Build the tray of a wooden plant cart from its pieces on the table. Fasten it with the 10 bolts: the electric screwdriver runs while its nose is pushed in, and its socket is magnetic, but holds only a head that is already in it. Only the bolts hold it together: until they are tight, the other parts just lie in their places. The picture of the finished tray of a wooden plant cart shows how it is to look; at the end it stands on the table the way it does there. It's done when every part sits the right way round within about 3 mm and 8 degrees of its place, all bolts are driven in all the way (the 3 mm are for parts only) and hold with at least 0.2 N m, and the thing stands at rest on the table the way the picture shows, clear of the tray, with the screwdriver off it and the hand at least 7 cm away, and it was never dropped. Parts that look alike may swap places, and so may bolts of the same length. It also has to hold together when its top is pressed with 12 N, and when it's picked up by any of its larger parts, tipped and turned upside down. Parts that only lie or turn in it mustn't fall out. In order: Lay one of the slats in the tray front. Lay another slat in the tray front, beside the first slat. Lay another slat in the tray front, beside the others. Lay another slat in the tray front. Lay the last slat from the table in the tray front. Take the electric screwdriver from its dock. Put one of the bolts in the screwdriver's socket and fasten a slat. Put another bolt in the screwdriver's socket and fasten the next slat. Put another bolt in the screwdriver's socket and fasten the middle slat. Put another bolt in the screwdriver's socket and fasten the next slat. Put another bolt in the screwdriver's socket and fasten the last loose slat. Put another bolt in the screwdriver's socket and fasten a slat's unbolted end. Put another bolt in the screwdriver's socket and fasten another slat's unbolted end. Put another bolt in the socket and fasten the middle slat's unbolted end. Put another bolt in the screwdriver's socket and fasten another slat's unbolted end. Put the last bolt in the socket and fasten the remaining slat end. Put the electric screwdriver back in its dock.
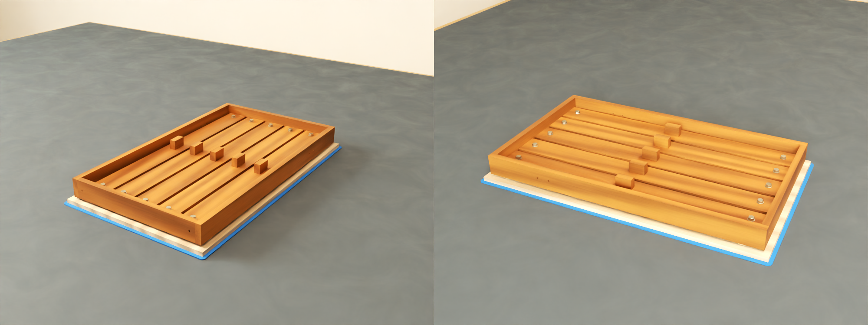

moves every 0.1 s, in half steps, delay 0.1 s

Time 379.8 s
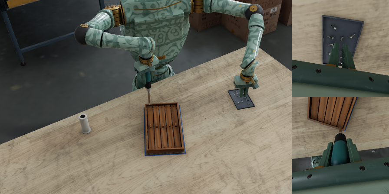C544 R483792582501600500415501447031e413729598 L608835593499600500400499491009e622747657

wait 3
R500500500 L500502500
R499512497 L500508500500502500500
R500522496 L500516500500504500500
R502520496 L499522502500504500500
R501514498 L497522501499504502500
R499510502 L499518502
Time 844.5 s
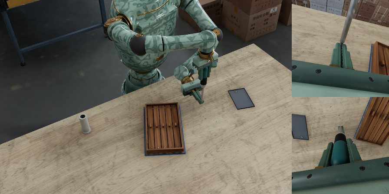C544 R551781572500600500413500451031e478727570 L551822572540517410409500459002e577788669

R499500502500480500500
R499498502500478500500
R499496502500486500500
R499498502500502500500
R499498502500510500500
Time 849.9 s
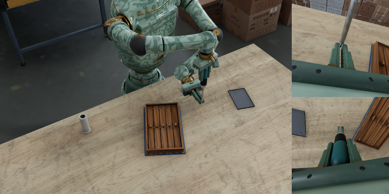C544 R551781572500600500419500441031e478727570 L551822572540517410409500459006e577787669

hold
R499492502
R500486500
R500480500
R499474502
R499474502
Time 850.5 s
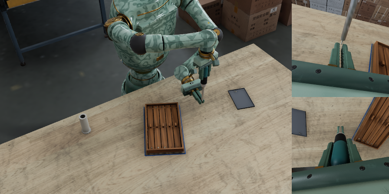C544 R551779572500600500419500442031e478726570 L551822572540517410409500459006e577788669

R498480504
R498486504
R499492502
hold
hold
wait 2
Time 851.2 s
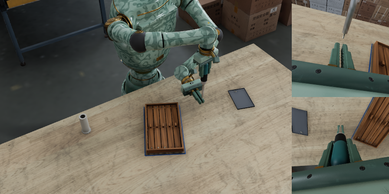C544 R551775572500600500419500441031e478724571 L551822572540517410409500459006e577788669

hold
hold
hold
hold
hold
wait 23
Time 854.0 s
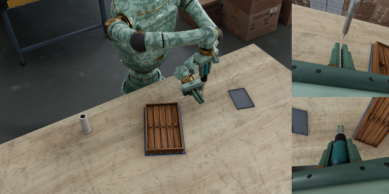C544 R551775572500600500419500441031e478724571 L551822572540517410409500459006e577787669

hold
hold
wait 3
R495498496 L499498506
R489500486 L498498514501500503500
R477506472 L507502523507498508500
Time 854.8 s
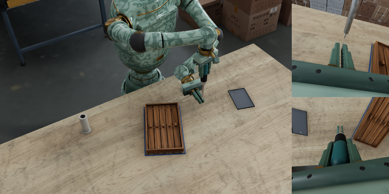C544 R550775571500600500419500441031e478724571 L551822573540518410409499459006e577788669

R466510458 L521506531515496516500
R457514445 L537508541524496524500e551482527
R450516436e454508479 L553512548533494530500
R447518428 L565512551539492535500e563456541
R445516427 L568506553544490539500
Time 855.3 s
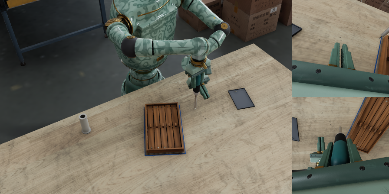C544 R539780556501600500419501441031e468726566 L561825583537545419412490454006e587783677

R446520425 L572510554547486541500
R444514424 L576508554548484539506
R441516425 L576510556549482537500
R442516424 L576510554550482536500
R444518424 L575516553551480534500
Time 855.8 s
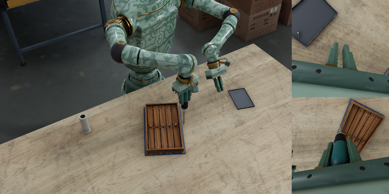C544 R523785535501600500419501441031e457730562 L581827598522585452425484436012e601769687

R445516427 L571520552551478534500
R449514438 L562522548546480529500
R459510451 L549522542538484522500
R469508462 L538520532530488516500
R480506476 L526516520520492509500
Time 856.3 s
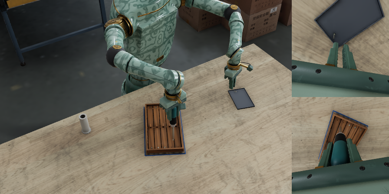C544 R510790518501600500419501441031e452734561 L597833610502600493440495420012e601763686

R489502486 L514508513511496505500
hold
hold
hold
hold
hold
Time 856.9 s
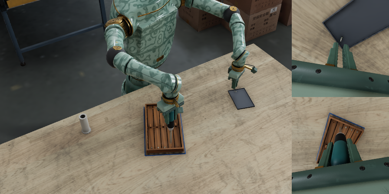C544 R508791515500600500419500441031e452735561 L600835612498600500442499419012e600764683

hold
hold
hold
R499496502
hold
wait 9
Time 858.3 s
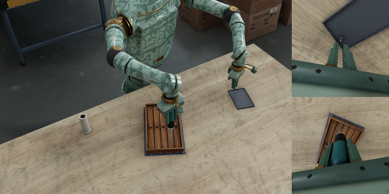C544 R508791515500600500419500441031e452735561 L600835612498600500442499419012e600764683

hold
hold
hold
hold
hold
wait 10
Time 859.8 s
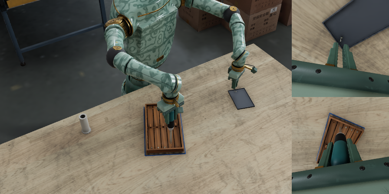C544 R508791515500600500419500441031e452735561 L600835612498600500442499419012e600764683

hold
hold
hold
hold
hold
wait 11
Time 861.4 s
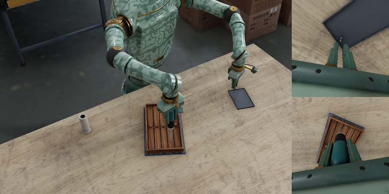C544 R508791515500600500419500441031e452735561 L600835612498600500442499419012e600764683

hold
hold
hold
hold
hold
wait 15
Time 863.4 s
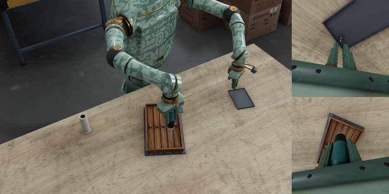C544 R508791515500600500419500441031e452735561 L600835612498600500442499419012e600764683

hold
hold
hold
hold
hold
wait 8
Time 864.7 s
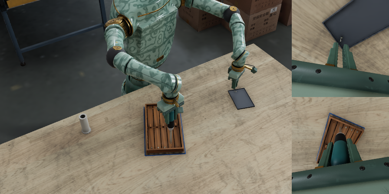C544 R508791515500600500419500441031e452735561 L600835612498600500442499419012e600764683

hold
hold
hold
hold
hold
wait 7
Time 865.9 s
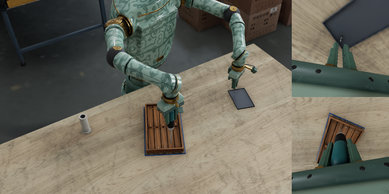C544 R508791515500600500419500441031e452735561 L600835612498600500442499419012e600764683

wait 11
R499500502 L501502498
R502512501 L506508496
R503522499 L512514492
R501522498 L517520488
R500516500 L518522490
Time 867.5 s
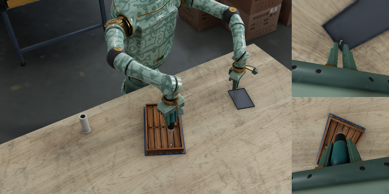C544 R508794515500600500419500441031e452736560 L602837611498600500442499419012e599765682

R500510500 L511520494
R499504502 L506514496
L501510498
L500506500
hold
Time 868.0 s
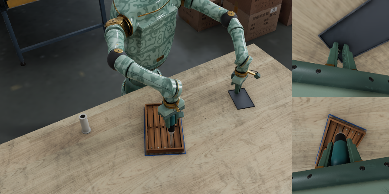C544 R509798514500600500419500441031e452738560 L604842609498600500442499419012e596769679

L499500502
L499500502500502500496
hold
L498500499500500500497
hold
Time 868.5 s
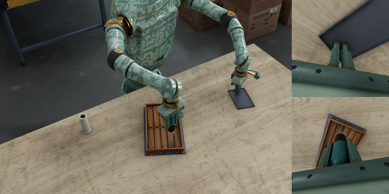C544 R509798514500600500419500441031e452738560 L605842609498600500441499419006e596769679

hold
L499500502
hold
L500498500
L500494496
L503494488
L506496483
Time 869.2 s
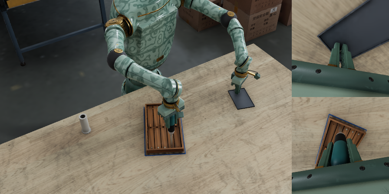C544 R509798514500600500419500441031e452738560 L604842608498600500441499419006e596769678

L502500486
L500504491
hold
R499498502 L500500500498500499505
hold
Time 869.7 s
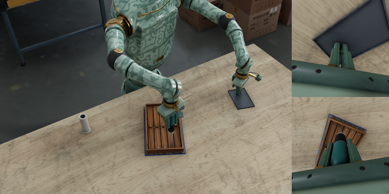C544 R509798514500600500419500441031e452738560 L605842605498600500441499419006e593769674

hold
hold
hold
hold
hold
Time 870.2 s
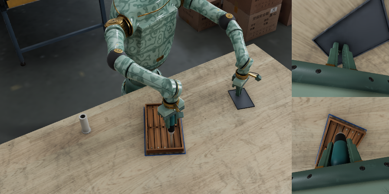C544 R508798514500600500419500441031e452738560 L605842605499600499441499419011e593769675

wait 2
L499494502
L499486502
L490478507
L482472511500500500503
L480474515e515478516
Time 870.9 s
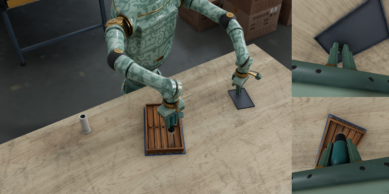C544 R509798514500600500419500441031e452738560 L604840605499600499441499419011e594768676

L483480514500500500495
L488488508
hold
L499498502
hold
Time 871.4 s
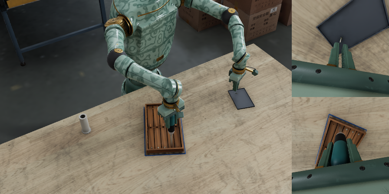C544 R509798514500600500419500441031e452738560 L601836608499600499441499419008e597765679

hold
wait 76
L499500502
R499502502 L499508502500498500500
R499508502 L499514502
R499510502 L500520500500496500500
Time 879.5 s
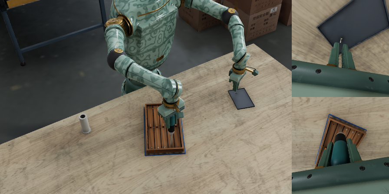C544 R509798514500600500419500441031e452738560 L601836608499600499442499419008e597765679

R499508502 L498522499
R497508501 L497518501
L499512502
R498506499 L499510502
L500506500
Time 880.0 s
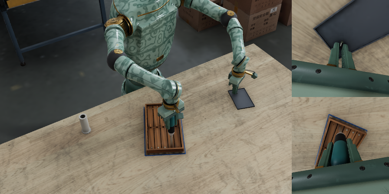C544 R509800515501600500419500441031e452739560 L601842608499600500443499418008e596768678

R499508502 L500502500
hold
R500506500
hold
hold
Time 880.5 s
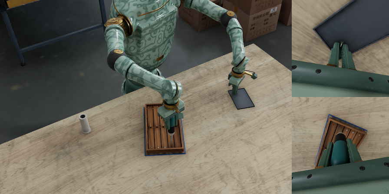C544 R509800515501600500419500441031e452739560 L601842608499600499443499418008e596768678

L500502500500500500497
hold
hold
L498502499500500500497
hold
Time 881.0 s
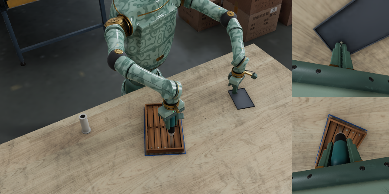C544 R509800515500600500419500441031e452739560 L601842608499600500444499417002e596768678

hold
L498502499499500502504
R498506499
hold
hold
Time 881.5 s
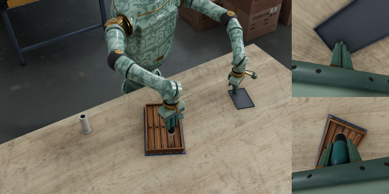C544 R509800514500600500419500442031e452739560 L601842608499600499444499417002e596768678

R500508500
hold
hold
hold
hold
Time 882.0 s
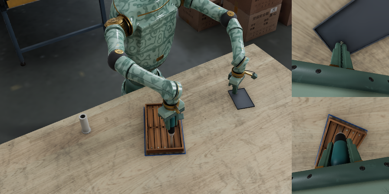C544 R509800514500600500419500442031e453739560 L601842608499600499444499417002e596768678

hold
hold
hold
R498506499
hold
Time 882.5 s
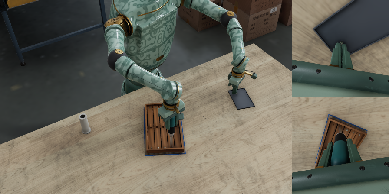C544 R509800514500600500419500442031e453740560 L601842608499600499444499417002e596768678

hold
R499508502
hold
hold
R500506500
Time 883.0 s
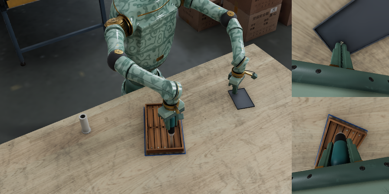C544 R509801515500600499419500441031e452740560 L601842608499600499444499417002e596768678

hold
hold
hold
R499508502
hold
